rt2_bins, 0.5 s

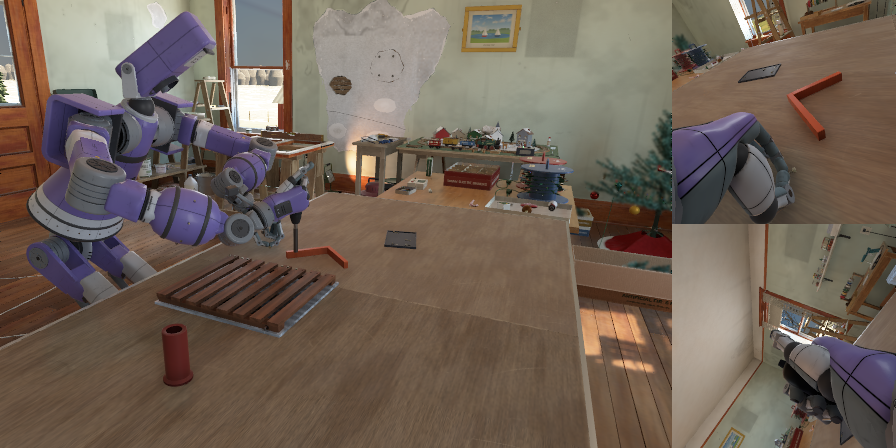R 614 -142 1009, -1 94 33, 99 -4 12, 0, tips 67 95 79, 21 34 77, 5 29 63, -11 28 59. L 491 -21 770, 13 -23 -97, -86 -51 0, 0, tips 17 -40 106, 19 -51 108, 7 -45 63, -10 -43 56. Base. Camera 903 -1244 1237, -17 94 -29, 98 18 2

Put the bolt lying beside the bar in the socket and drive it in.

0 128 128 128 128 128 128 255 128 128 128 128 128 128 128 128 128 128 128 128 151 175 127 134 131 198 254 128 128 128 128 128 128 128 128 128 128 128 128 128 128 128
